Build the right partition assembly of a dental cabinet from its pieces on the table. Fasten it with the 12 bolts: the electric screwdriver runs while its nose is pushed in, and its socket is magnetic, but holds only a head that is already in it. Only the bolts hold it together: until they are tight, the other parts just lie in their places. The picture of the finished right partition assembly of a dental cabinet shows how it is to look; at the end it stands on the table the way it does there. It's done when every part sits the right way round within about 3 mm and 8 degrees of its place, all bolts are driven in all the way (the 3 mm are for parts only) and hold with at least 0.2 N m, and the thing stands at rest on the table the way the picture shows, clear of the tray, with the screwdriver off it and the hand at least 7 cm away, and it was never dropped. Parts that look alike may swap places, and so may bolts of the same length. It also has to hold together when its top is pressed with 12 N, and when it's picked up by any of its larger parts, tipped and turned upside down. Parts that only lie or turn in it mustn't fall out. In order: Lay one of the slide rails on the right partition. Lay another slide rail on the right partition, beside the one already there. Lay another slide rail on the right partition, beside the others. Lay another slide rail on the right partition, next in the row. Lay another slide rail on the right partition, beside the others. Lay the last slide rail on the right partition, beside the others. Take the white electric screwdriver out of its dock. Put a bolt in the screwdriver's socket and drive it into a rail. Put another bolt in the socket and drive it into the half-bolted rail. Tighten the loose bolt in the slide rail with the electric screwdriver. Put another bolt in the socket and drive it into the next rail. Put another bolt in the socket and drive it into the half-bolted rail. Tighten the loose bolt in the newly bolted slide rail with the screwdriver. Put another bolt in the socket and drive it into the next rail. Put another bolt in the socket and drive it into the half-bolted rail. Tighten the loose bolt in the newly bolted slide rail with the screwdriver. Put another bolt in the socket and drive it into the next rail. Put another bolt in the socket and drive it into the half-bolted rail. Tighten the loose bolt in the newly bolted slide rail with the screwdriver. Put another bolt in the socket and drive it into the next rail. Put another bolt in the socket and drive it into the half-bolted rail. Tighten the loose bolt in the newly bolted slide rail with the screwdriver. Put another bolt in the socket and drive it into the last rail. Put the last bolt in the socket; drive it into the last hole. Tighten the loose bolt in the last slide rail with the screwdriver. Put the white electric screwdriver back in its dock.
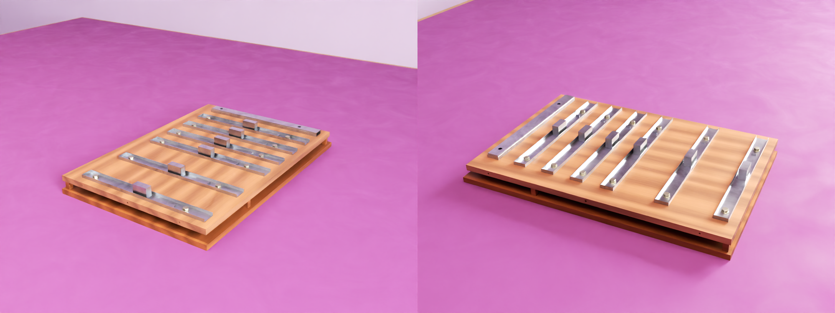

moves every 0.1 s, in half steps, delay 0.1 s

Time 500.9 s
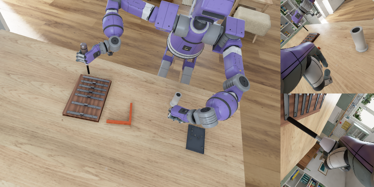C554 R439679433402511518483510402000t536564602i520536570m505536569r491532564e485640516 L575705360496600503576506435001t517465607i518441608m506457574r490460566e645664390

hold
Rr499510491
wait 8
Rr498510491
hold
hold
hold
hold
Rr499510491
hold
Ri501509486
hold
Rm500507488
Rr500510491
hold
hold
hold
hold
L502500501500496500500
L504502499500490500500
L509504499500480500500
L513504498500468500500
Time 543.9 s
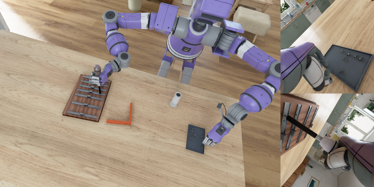C554 R458687402401509495506507400000t536564602i520537569m506536569r491532563e481664497 L621722340496600496570505571001t518465606i518441608m506456574r490460566e695647401

hold
Rr500510492
hold
Rm500508489
Rr499510492
hold
R500500500
R502502501m499507490
R502504501
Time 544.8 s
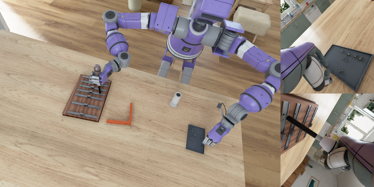C554 R458687402401509495505507400000t536564602i520537569m506536569r491532563e481665497 L621722340496600496570506571001t518465606i518441608m506456574r490460566e695647401

R502504501
hold
R502502501
R503500499
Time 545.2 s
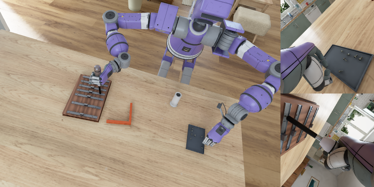C554 R458688402401509495505507400000t536564602i520537569m505536569r491532563e481665497 L621722340496600496570505571001t518465606i518441608m506456574r490460566e695647401

R503500499
R501500498r498510492
hold
R500500500
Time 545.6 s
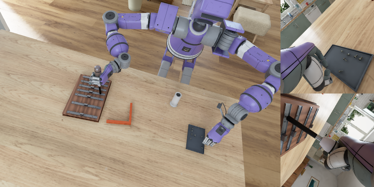C554 R458688401401509495505507400000t536564602i520537569m505536569r490532563e482665497 L621722340496600496570505571001t518465606i518441608m506456574r490460566e695647401

R500502500
Rm500508489
R500502500
hold
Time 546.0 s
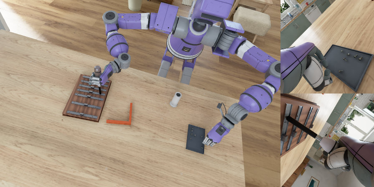C554 R458689401401509495505507400000t536564602i520537569m505536569r490532563e482665497 L621722340496600496570506571001t518465606i518441608m506456574r490460566e695647401

R500498500
Rm501508490r500510492
Ri502509487
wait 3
R500500500
hold
Rm500507489
hold
R499502502
R499504502
R497508501m499507489r498510492
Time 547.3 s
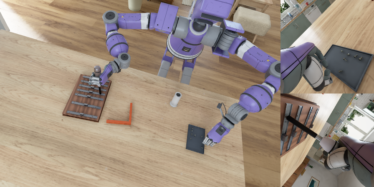C554 R458689402401509495506507400000t536564602i520537569m506536569r491532563e482665497 L621722340496600496570506571001t518465606i518441608m506456574r490460566e695647401

R497510501
R499510502i501509487
hold
R499508502r499510493
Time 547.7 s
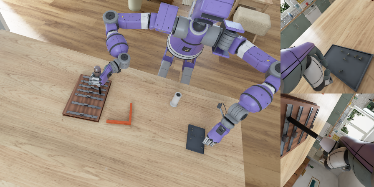C554 R458689402401510495505506400000t536564602i520537569m505536569r490532563e482665497 L621722340496600496570506571001t518465606i518441608m506456574r490460566e695647401

R500508500
hold
hold
Rm501508489
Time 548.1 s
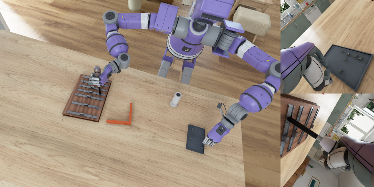C554 R458689402401510495505506400000t536564602i520537569m505536569r490532563e482665497 L621722340496600496570506571001t518465606i518441608m506456574r490460566e695647401

Rr500510492
hold
hold
hold
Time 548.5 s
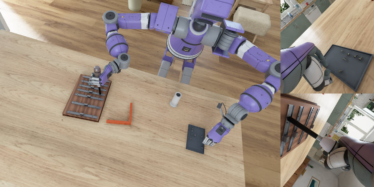C554 R458690402401510495505506400000t536564602i520537569m506536569r491532563e482665497 L621722340496600496570506571001t518465606i518441608m506456574r490460566e695647401

hold
hold
hold
hold
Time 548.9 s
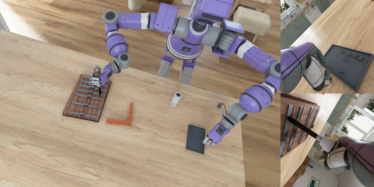C554 R458690402401510495506506400000t536564602i520537569m506536569r491532563e482665497 L621722340496600496570506571001t518465606i518441608m506456574r490460566e695647401

hold
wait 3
R501506498502496501500m500508490
R501506498502494501500
R499504496502492501500r499510493
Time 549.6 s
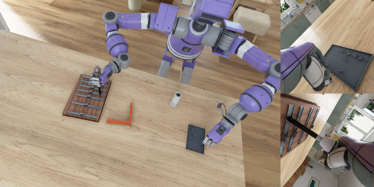C554 R458690401401510494507506400000t536564602i520537569m506536569r491532563e481665498 L621722340496600496570506571001t518465606i518441608m506456574r490460566e695647401

hold
R501504498502496501500
R500504500
R502500501
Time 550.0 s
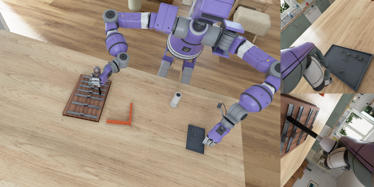C554 R458689400401510490511507401000t536564602i520537569m506536569r491532563e481664498 L621722340496600496570506571001t518465606i518441608m506456574r490460566e695647401

R504496501m499507489
R502490501
R503484499
R502484501r499510492
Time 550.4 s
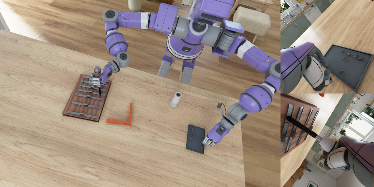C554 R458688400401509490511507401000t536564602i520537569m505536569r491532563e481664498 L621722340496600496570505571001t518465606i518441608m506456574r490460566e695647401

hold
Rm500507489
hold
hold
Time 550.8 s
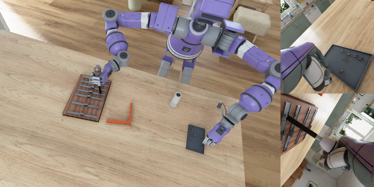C554 R458687401401509490511507401000t536564602i520537569m505536569r491532563e481663499 L621722340496600496570506571001t518465606i518441608m506456574r490460566e695647401

hold
R500498500
hold
Ri502509487
Rm501507489
hold
hold
hold
hold
Ri501509487
Rm500507489
hold
hold
hold
Rm499507489
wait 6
Rm500507489
hold
hold
hold
hold
Rr498509491
hold
Rm501507489
hold
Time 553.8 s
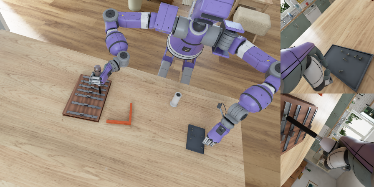C554 R458687401401509490511507401000t536564602i520537569m506536569r490532563e481663499 L621722340496600496570505571001t518465606i518441608m506456574r490460566e695647401

Rr499510492
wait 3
Rr499510492
Rm500508490
hold
hold
Rr500510492
hold
hold
Rm499507489
hold
L499500502
Rr499510493 L498502506500502500500
L497504508500504500500
L497506508500506500500
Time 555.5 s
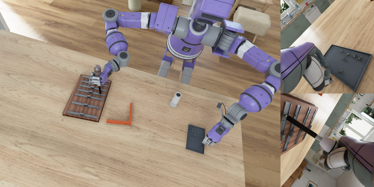C554 R458687401401509490511507401000t536564602i520537569m505536569r491532563e481663499 L621722341496600496571505570001t518465606i518441608m506456574r490460566e695647401

L497506509500506500500
L497506509500506500500
Rm500507489 L497506509
L497506509500504500500
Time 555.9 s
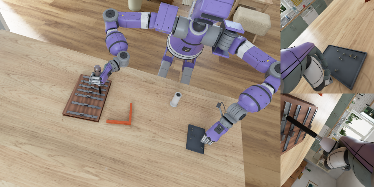C554 R458687401401509490511507401000t536564602i520537569m505536569r491532563e481663499 L620724343496600496574505567001t518465606i518441608m506456574r490460566e695648401

L495504509500506500500
L495504509500506500500
L495506509500504500500
L497506508500504500500
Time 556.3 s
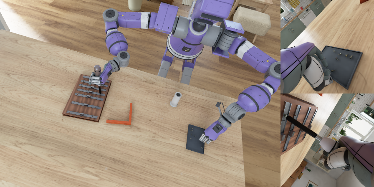C554 R458687401401509490511507401000t536564602i520537569m505536569r491532563e481663499 L619725345496600496576505565001t518465606i518441608m506456574r490460566e695648401

Rr498510492 L497506508500506500500
Rm501507489 L497504508
L497504509500504500500
L497506509500506500500
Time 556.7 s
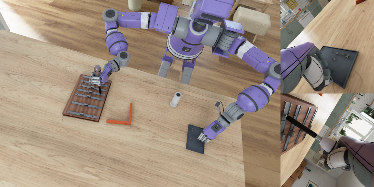C554 R458687401401509490511507401000t536564602i520537569m506536569r490532563e481663499 L618726346496600496578505562001t518465606i518441608m506456574r490460566e695649401

L497506508
L499504504
Rr499510492 L499504502
L500504500
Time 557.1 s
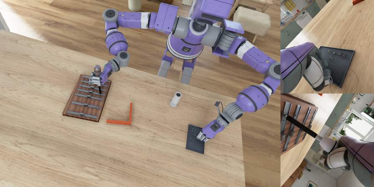C554 R458687401401509490511507401000t536564602i520537569m506536569r490532563e481663499 L618727347496600496579505561001t518465606i518441608m506456574r490460566e695649401

Rm500508489 L500504500
Rr500510492 L500504500
L502504501
L502504501
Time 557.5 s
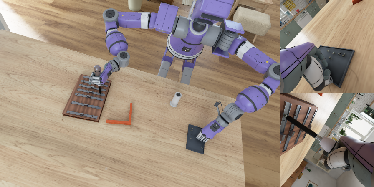C554 R458687401401509490511507401000t536564602i520537569m506536569r491532563e481663499 L618728347496600496579505561001t518465606i518441608m506456574r490460566e695650401

L502506501
L500506500
Rm499507490 L500500500
hold
Lt500500501
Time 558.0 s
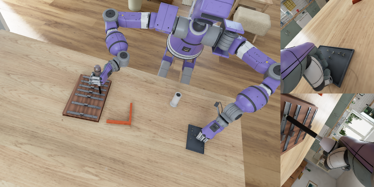C554 R458687401401509490511507401000t536564602i520537569m505536569r491532563e481663499 L618728347496600496579505561001t518465607i518441608m506456574r490460566e695650401

hold
Rr499509492
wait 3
L500502500
Rm500507489 L500504500t500497500i500504500
Lt500496500i501505500
Li501505500
Rr499510492 Lt500497500i501505500
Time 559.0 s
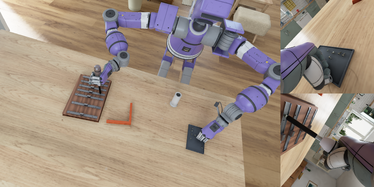C554 R458687401401509490511507401000t536564602i520537569m505536569r491532563e481663499 L618728347496600496579505561000t518462607i519445608m506456574r490460566e695650401

L500500500t500497500
L502498501t500496500
Rm501508489 L502492501t500500499i500501499
L500486500t500498497i500504497m500500499r500500499
